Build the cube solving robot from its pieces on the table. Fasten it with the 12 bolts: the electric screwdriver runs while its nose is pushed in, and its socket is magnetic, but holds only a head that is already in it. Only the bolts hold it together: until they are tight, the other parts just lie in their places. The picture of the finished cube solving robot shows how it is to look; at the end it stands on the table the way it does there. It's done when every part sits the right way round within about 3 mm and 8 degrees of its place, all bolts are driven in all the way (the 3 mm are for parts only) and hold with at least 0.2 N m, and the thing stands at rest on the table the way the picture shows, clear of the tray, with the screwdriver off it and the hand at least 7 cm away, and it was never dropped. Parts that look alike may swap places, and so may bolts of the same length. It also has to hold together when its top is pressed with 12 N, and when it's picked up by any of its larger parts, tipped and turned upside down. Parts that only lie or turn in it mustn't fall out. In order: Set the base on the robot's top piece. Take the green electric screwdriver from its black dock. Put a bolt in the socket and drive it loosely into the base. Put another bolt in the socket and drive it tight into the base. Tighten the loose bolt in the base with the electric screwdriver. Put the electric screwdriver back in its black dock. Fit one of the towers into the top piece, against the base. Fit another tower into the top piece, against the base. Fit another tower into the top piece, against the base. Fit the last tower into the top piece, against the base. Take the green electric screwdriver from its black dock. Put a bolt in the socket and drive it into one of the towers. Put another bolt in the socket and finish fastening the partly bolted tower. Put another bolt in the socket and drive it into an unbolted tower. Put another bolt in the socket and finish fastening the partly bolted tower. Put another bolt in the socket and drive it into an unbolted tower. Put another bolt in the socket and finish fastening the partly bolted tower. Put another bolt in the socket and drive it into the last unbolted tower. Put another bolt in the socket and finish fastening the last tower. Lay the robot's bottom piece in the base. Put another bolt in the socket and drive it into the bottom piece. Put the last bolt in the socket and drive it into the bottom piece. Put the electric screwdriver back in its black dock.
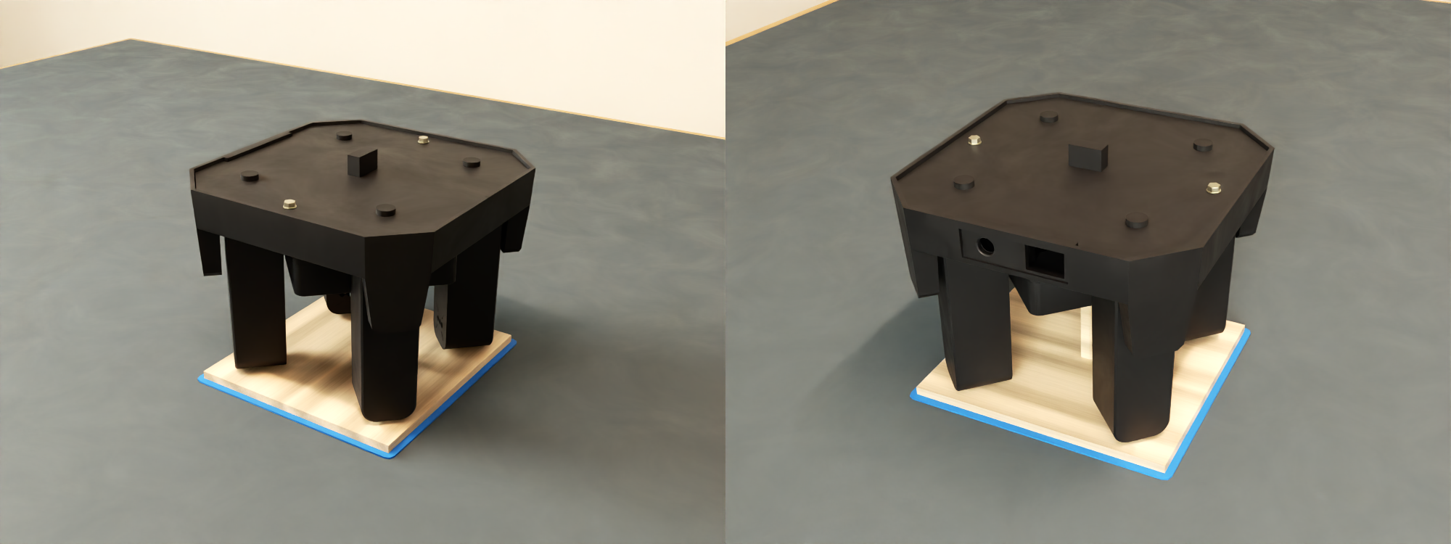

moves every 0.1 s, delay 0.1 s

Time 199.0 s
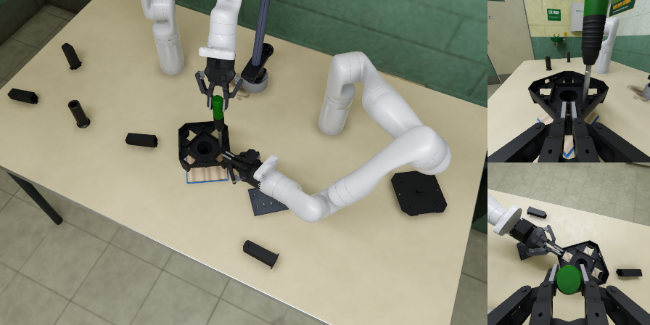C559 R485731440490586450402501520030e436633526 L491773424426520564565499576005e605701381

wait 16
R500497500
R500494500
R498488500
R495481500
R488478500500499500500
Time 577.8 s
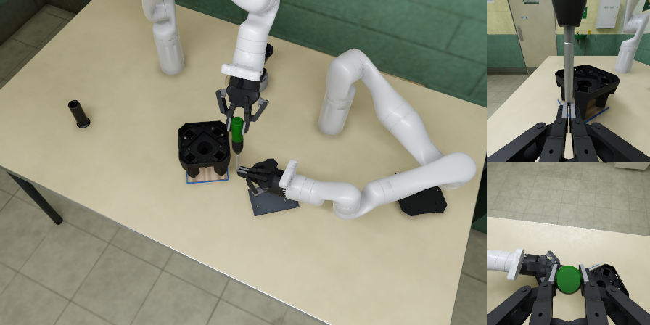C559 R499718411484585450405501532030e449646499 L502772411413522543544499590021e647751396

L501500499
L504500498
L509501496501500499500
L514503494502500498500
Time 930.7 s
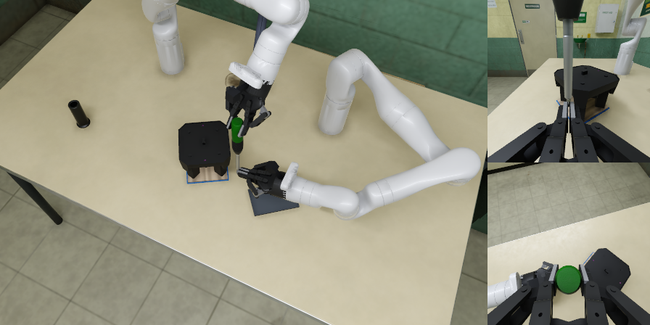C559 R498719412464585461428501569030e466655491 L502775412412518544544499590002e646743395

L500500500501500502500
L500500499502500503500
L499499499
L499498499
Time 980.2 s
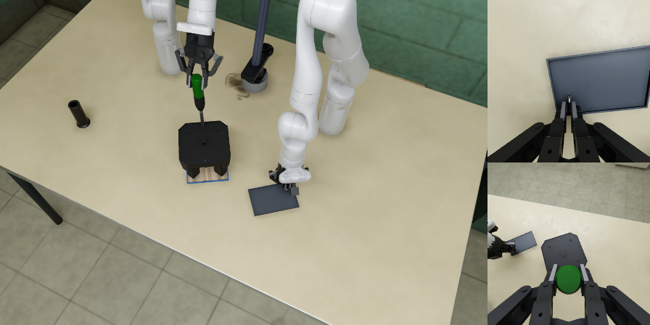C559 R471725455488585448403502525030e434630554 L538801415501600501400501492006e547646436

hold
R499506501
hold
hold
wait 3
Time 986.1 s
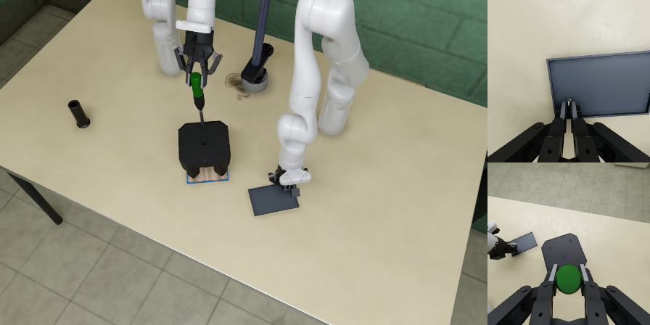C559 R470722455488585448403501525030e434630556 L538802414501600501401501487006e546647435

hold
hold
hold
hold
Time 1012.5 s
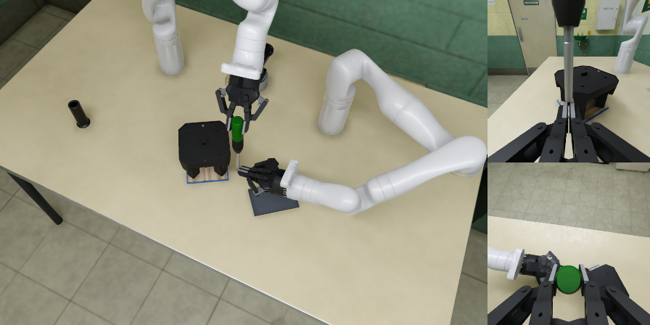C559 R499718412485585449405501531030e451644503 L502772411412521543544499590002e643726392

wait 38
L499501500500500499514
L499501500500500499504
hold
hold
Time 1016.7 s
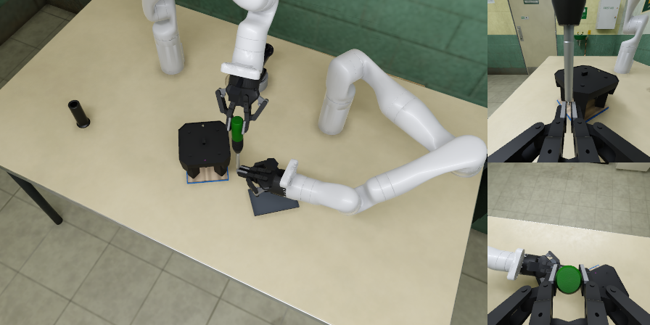C559 R499717412485584449405502531030e451644503 L502772411413522543544499590019e643726392

hold
hold
L501500500
L503500499
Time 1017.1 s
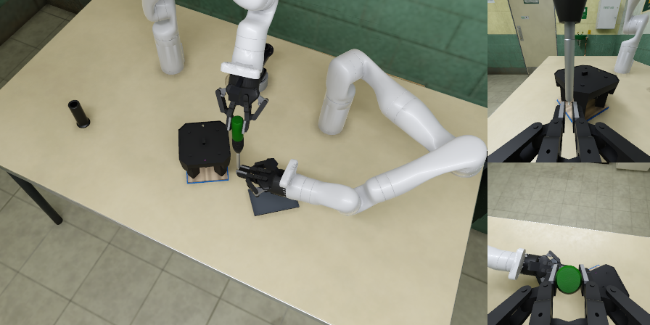C559 R499717412485585449405502531030e451644503 L502772411413522543544499590010e643726392

L506501497
L511500494499500499500
R499499501500499500500 L515498492498500497500
R496496502 L519493490497500494500
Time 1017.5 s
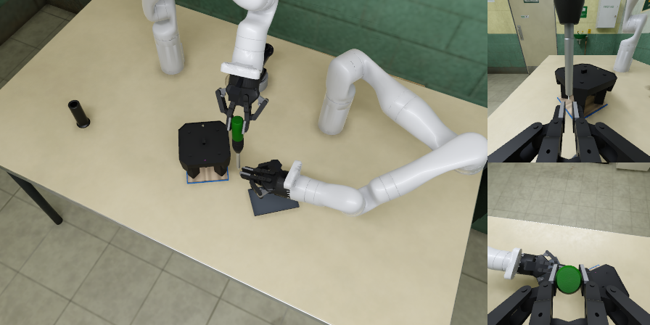C559 R499718412485585449405501530030e451644503 L506772409413525543544499590010e645722395

R490491504 L521488490495501491500
R481488508500499500500 L521482489493500487500
R471490513500498500500 L519477491492500484500
R463494516500497500500 L518473492492501483500
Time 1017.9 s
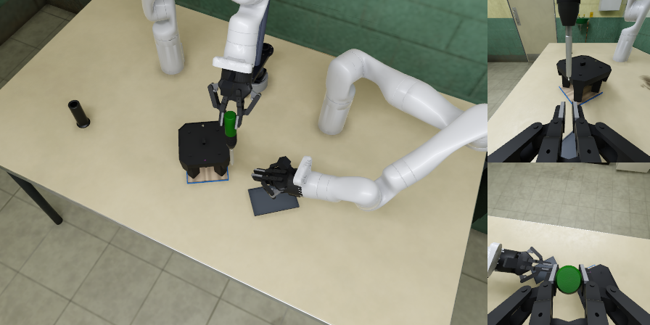C559 R488714416486584448404501528030e444640509 L516764404421547539544500590010e644696402

R461499518 L517473492492501484500
R466505516500498500500 L515476493493500487500
R474509512 L512481494495500490500
R483511508501499501500 L508487496498501494500
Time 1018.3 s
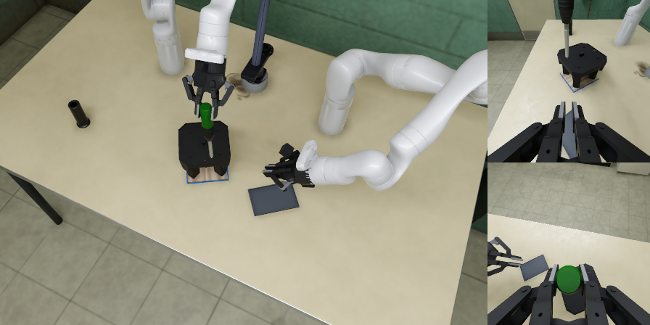C559 R476716421488584448403502525030e436634522 L522755402430562534544500590010e637671414

R491509505 L504491497499501497500
R496506502
R498503501 L500499500
R500501500
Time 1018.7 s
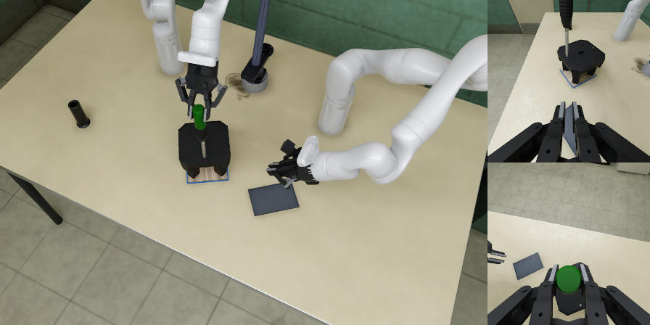C559 R474719423487585448403501525030e435634523 L523752401432565534544500590010e635668416

L500500500
R500500500
hold
hold
hold
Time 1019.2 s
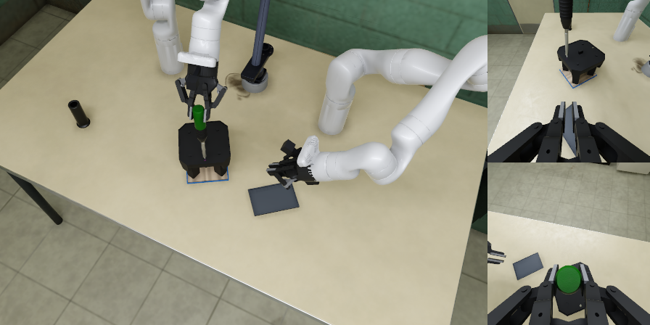C559 R474720423487585448403501525030e435634523 L523752401432564534544500590010e635668416

hold
hold
hold
hold
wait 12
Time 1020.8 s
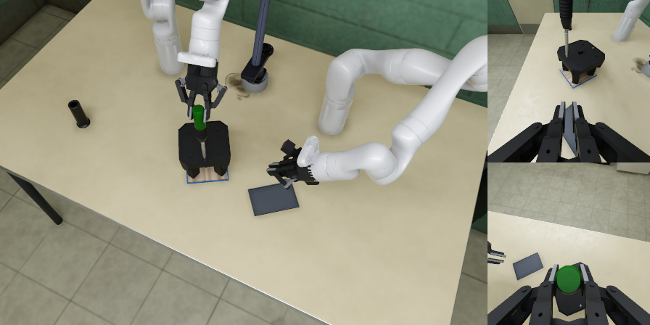C559 R474720423487585448403501525030e435634523 L523752401432564534544500590010e635668416

hold
hold
hold
hold
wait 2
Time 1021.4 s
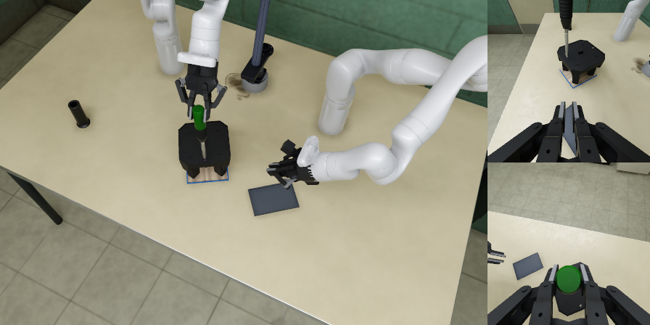C559 R474720423487585448403501525030e435634523 L523752401432564534544500590010e635668416

hold
hold
hold
hold
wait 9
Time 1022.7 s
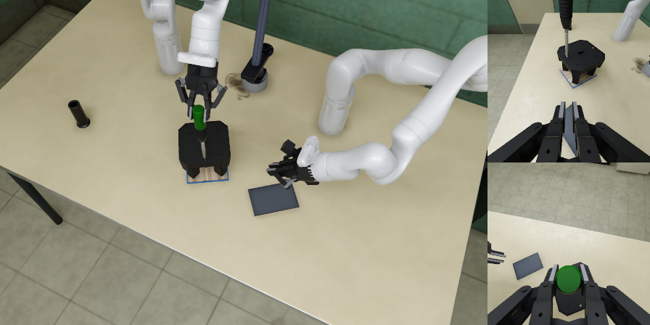C559 R474720423487585448403501525030e435634523 L523752401432564534544500590010e635668416

hold
hold
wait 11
R500500500
R500501499
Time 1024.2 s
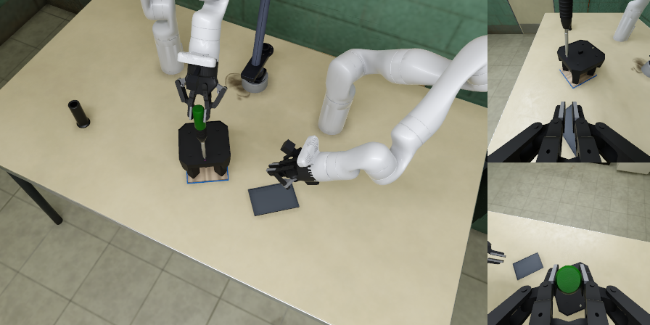C559 R474720423487585448403501525030e435634523 L523752401432564534544500590010e635668416

R500502499
R500502499
R500502499
R500503500
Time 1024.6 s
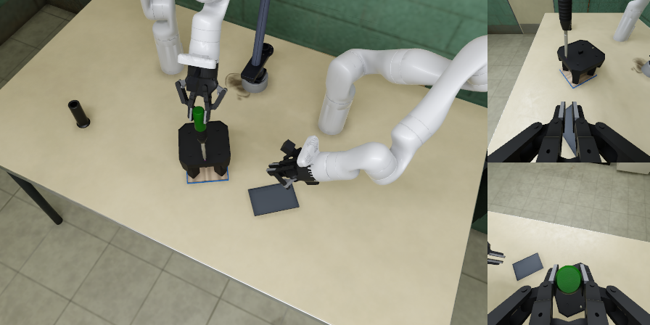C559 R474721422487585448403501525030e435634522 L523752401432564534544500590010e635668416

R500504500
R500503500
R500502500
hold
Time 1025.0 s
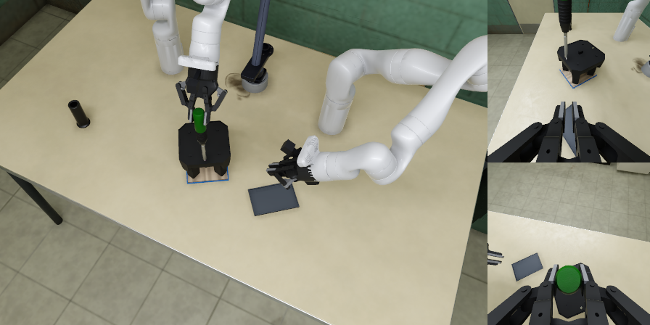C559 R474722422487584448403501525030e435634522 L523752401432564534544500590010e635668416

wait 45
R500501501
R500500501
hold
R500499501
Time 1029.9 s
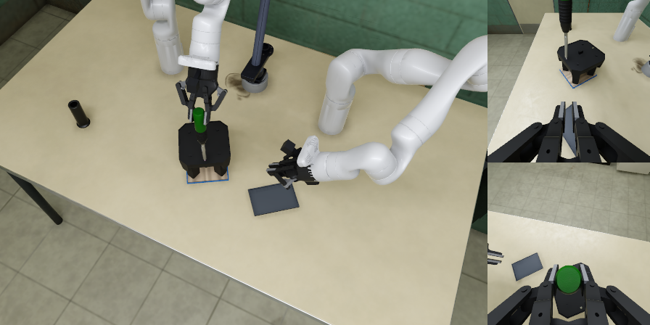C559 R474722422487585448403501525030e435634522 L523752401432564534544500590010e635668416

hold
R501499501
hold
R500501501
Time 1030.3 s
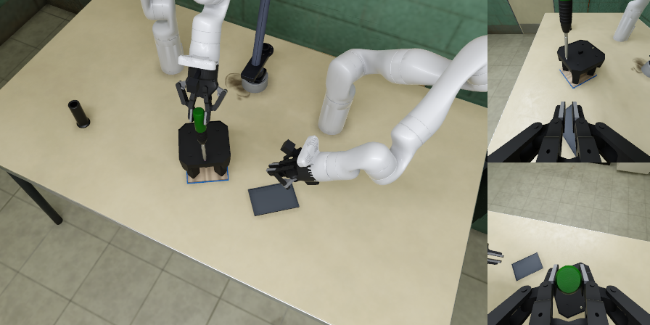C559 R474722423487584448403501525030e435634523 L523752401432564534544500590010e635668416

R500501500
R500501500
hold
hold
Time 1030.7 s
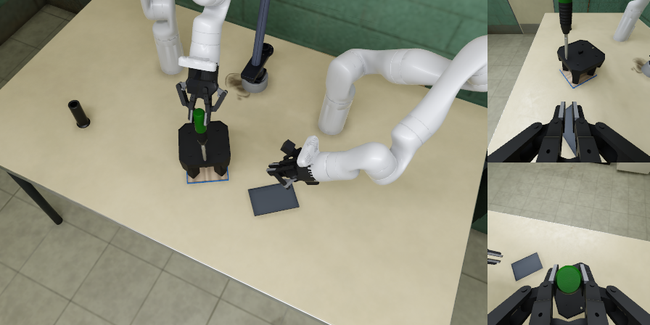C559 R474723422487584448403501525030e435634522 L523752401432564534544500590010e635668416

hold
hold
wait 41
R500502500
R500504500
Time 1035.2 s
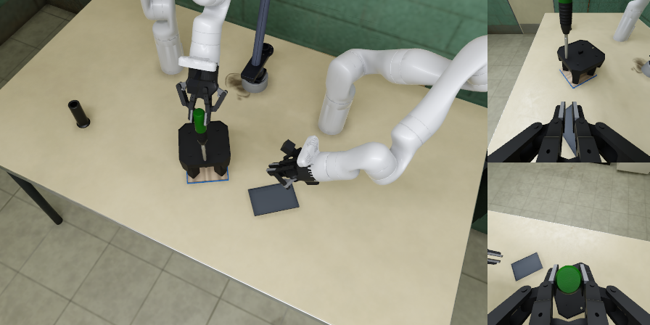C559 R474723422487584448403501525030e435634522 L523752401432564534544500590010e635668416

R500506500
R500508501
R500508501
hold
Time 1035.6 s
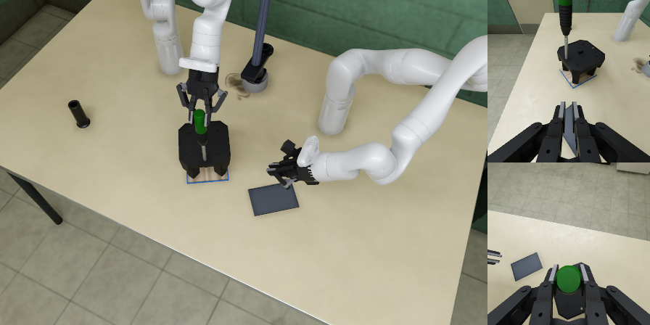C559 R474724423487584448403501525030e435635522 L523752401432564534544500590010e635668416

R499507500
hold
R499508500
hold
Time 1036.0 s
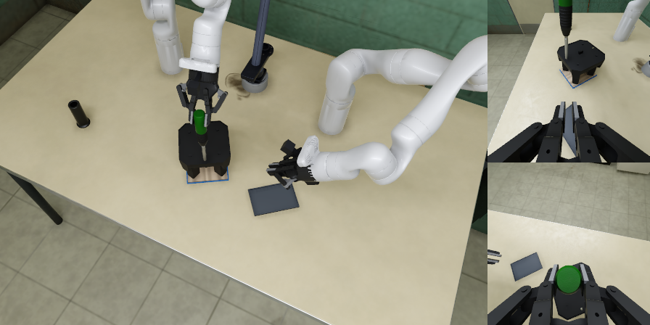C559 R474724422487584448403501525030e435635522 L523752401432564534544500590010e635668416

hold
R500508500
hold
hold
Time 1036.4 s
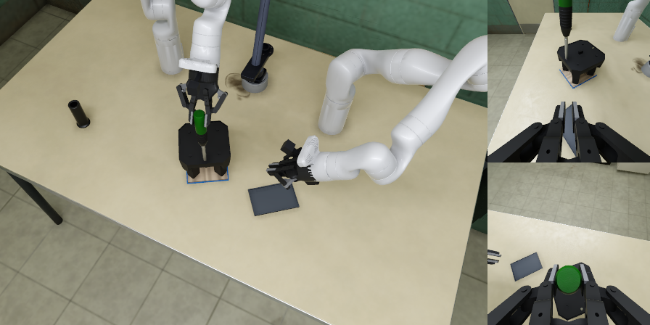C559 R474725422487584448403501525030e436635522 L523752401432564534544500590010e635668416

hold
hold
R499508501
hold
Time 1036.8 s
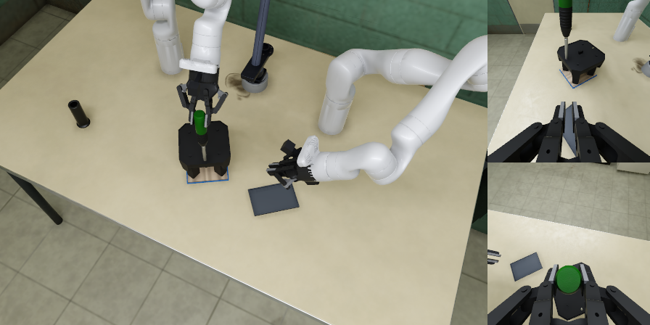C559 R474725422487584448403500525030e436635522 L523752401432564534544500590010e635668416

hold
hold
R500508500
hold
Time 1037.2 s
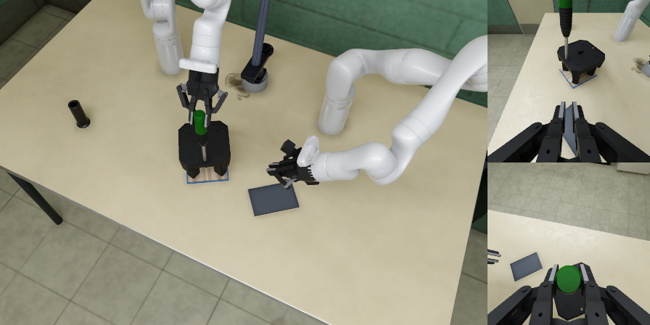C559 R474725423487584448403501525030e436635522 L523752401432564534544500590010e635668416

R500508500
hold
R499508500
hold
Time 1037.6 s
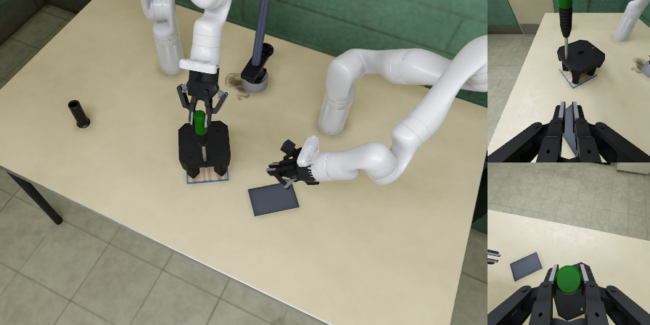C559 R474725422487584448403501525030e436635522 L523752401432564534544500590010e635668416

hold
hold
R500508500
hold
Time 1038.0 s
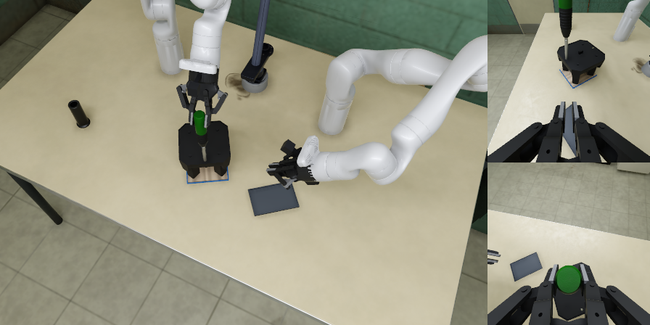C559 R474725422487584448403501525030e436635522 L523752401432564534544500590010e635668416

hold
R499508501
hold
hold
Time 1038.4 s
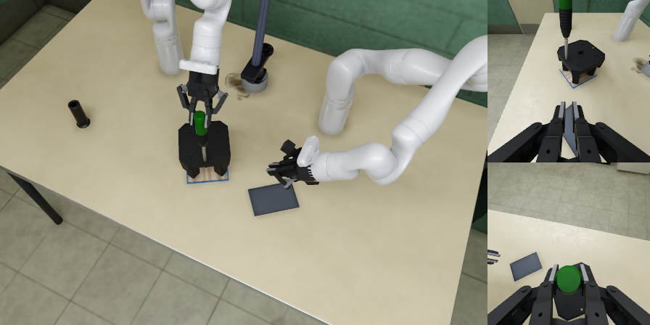C559 R474725423488584448403501524030e435635522 L523752401432564534544500590010e635668416

hold
R500508500
hold
R500509500
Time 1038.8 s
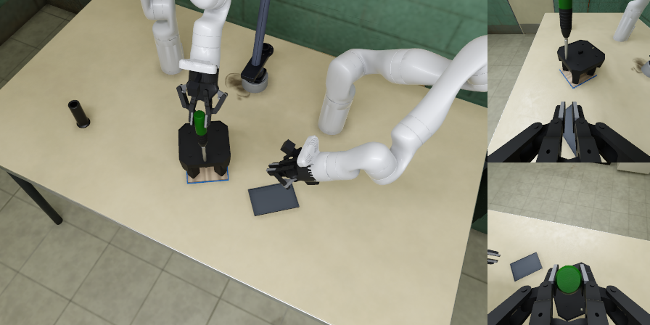C559 R474725422487584448403501525030e436635522 L523752401432564534544500590010e635668416

hold
hold
R499508501
hold
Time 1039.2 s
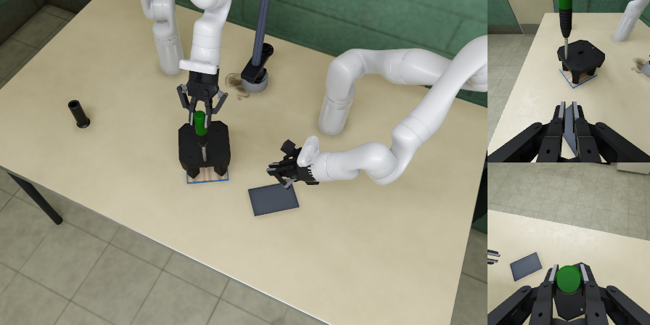C559 R474725422487584448403500525030e436635522 L523752401432564534544500590010e635668416

hold
hold
R500508500
hold
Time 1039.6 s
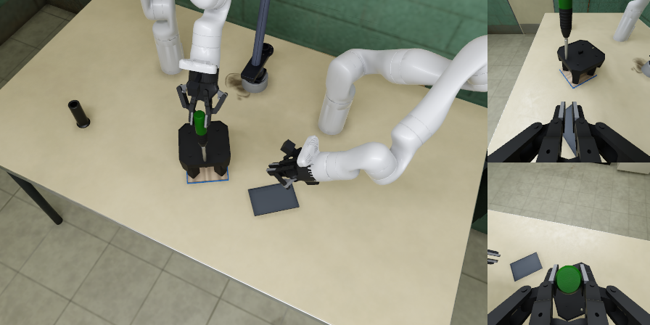C559 R474725423487584448403501525030e436635522 L523752401432564534544500590010e635668416

hold
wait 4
R499506501
R499505501
R500503501
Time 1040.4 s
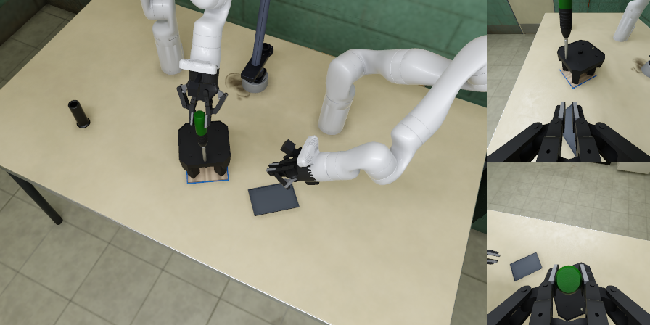C559 R474725423487584448403501525030e435635522 L523752401432564534544500590010e635668416

R500500501
R500496501
R500495501
R500495501
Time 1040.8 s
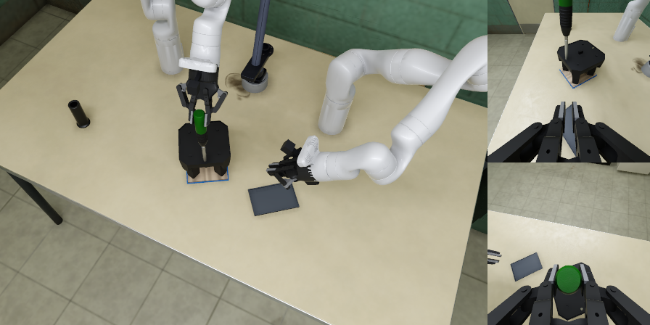C559 R474724423487584447403501525030e435634523 L523752401432564534544500590010e635668416

hold
hold
hold
hold
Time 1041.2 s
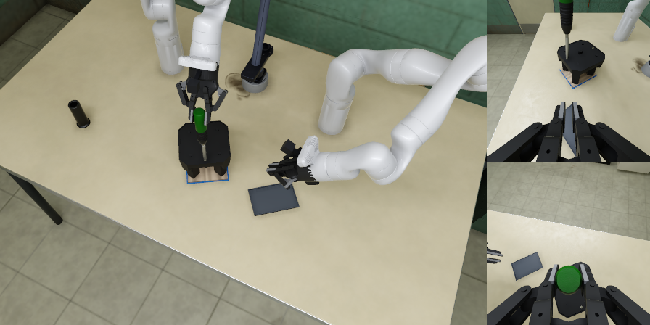C559 R474723423487585448403501525030e435634522 L523752401432564534544500590010e635668416

hold
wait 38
R499496500
R498492501
R494485503500501499500
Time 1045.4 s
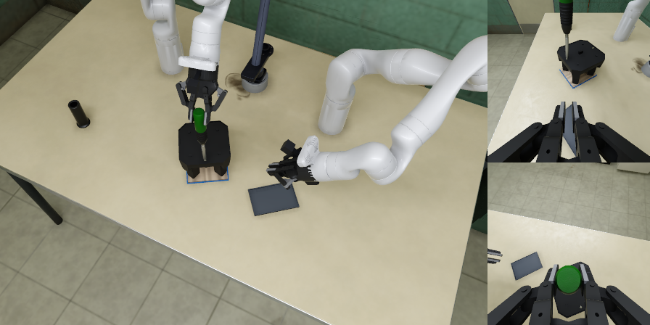C559 R473721423487585448403501525030e435634523 L523752401432564534544500590010e635668416

R489478507500502499500
R480473511501505498500
R471474516503510497500
R461479519505516496500
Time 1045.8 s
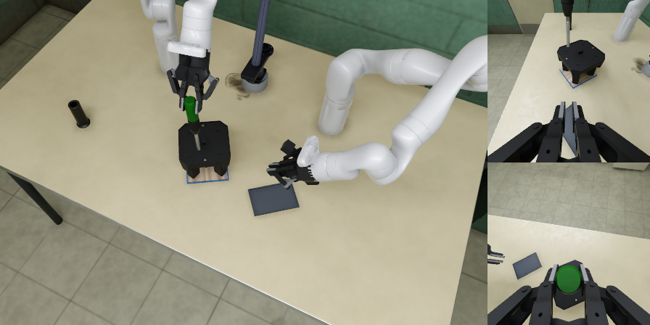C559 R465712428486586451406503533030e433632531 L523752401432564534544500590010e635668416

R456484522506520495500
R454490524506523495500
R454494525506525496500
R455496525505526497500
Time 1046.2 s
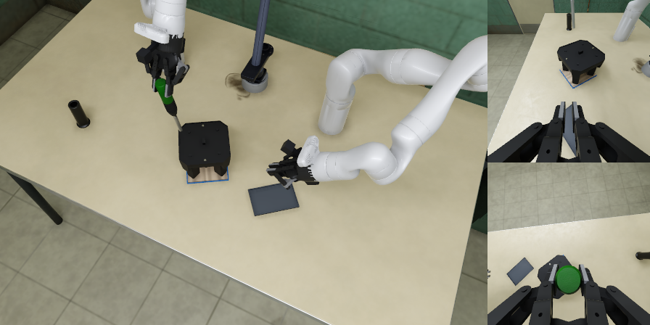C559 R446707438479591464421506561030e432631538 L523752401432564534544500590010e635668416

R455496525505526498500
R455497526505526498500
R453499525505526499500
R452499525504526501500
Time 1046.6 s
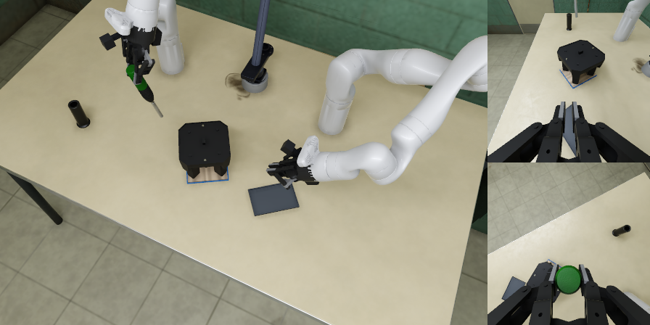C559 R424706450470594482454502589030e431631541 L523752401432564534544500590010e635668416

R451499525503526502500
R451500526503526503500
R452501526503525504500
R453502525502525505500
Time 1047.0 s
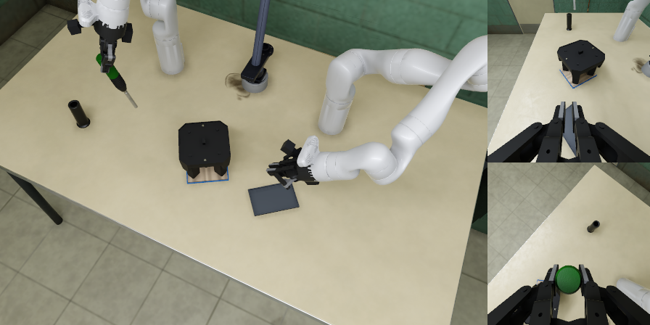C559 R405706460463593497486498599030e430631541 L523752401432564534544500590010e635668416

R453504526501525506500
R454506526501525507500
R455508525501524508500
R456509524500521507500
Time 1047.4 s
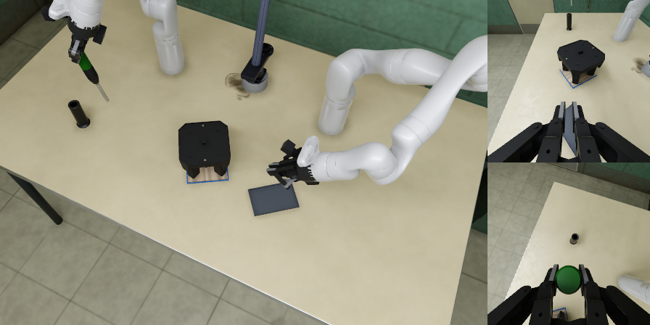C559 R385709471456589513524498597030e429631538 L523752401432564534544500590010e635668416

R456510524500518507500
R458514522500514506500
R460522519500508504500
R466525515500504502500
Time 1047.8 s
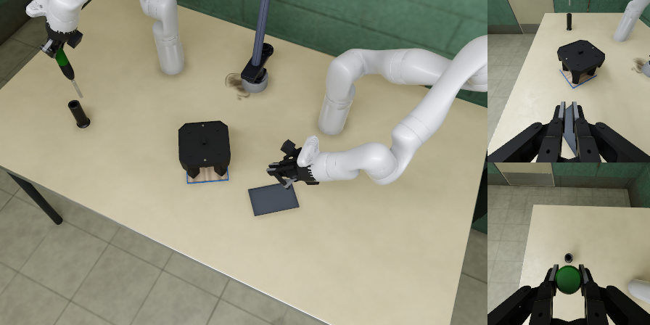C559 R367716481452585523544501590030e426632536 L523752401432564534544500590010e635668416

R475524512
R485518507
R493513504
R499507500
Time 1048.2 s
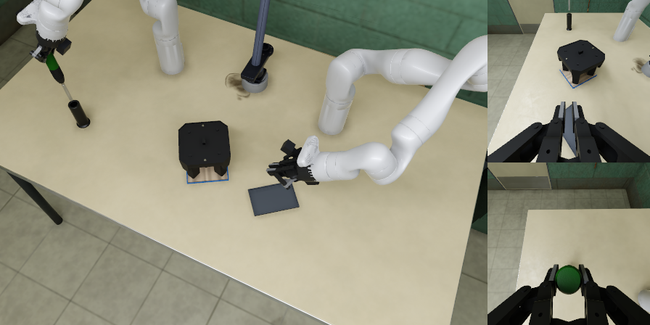C559 R359724484452585523545501589030e424632535 L523752401432564534544500590010e635668416

R500503499
hold
hold
hold
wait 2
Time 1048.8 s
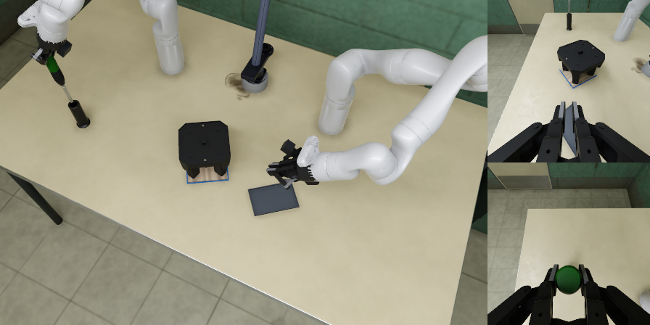C559 R359725484452585523545501589030e424632534 L523752401432564534544500590010e635668416

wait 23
R501501500
R501505500
R501512500
R501520501
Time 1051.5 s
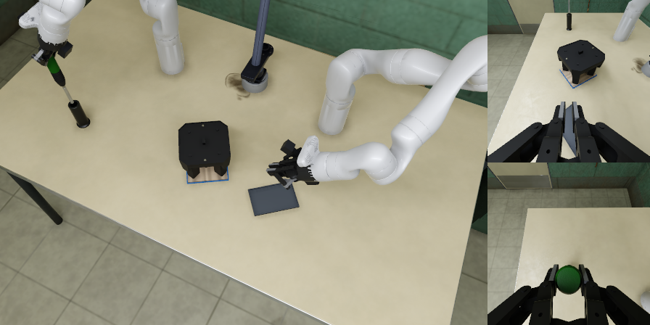C559 R359728484452585523545501589030e423632534 L523752401432564534544500590010e635668416

R501528501
R501533500
R501534500
R501531500
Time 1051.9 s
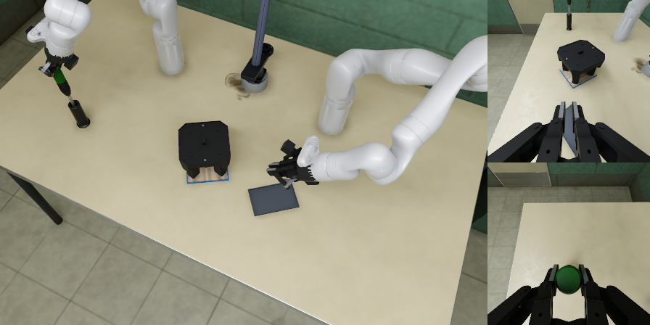C559 R359744484452584523545501589030e421634528 L523752401432564534544500590010e635668416

R500525500
R500518500
R500513500
R501509501
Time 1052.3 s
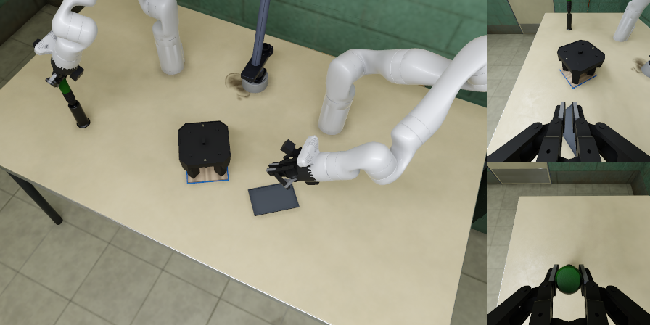C559 R359751485452585523545501589030e418635524 L523752401432564534544500590010e635668416

R500506500
R500504500
hold
hold
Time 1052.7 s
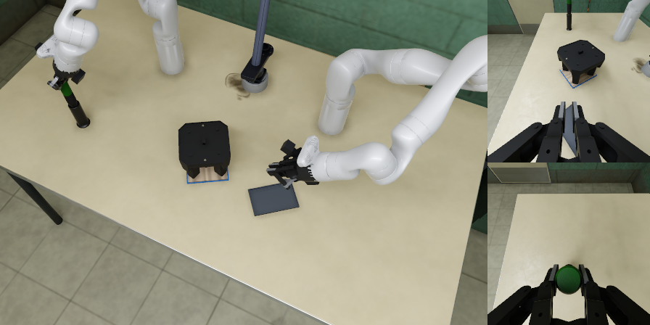C559 R359753485452585523545501589030e418636523 L523752401432564534544500590010e635668416

hold
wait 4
R500500500500500500526 L500500500500500500504
hold
hold
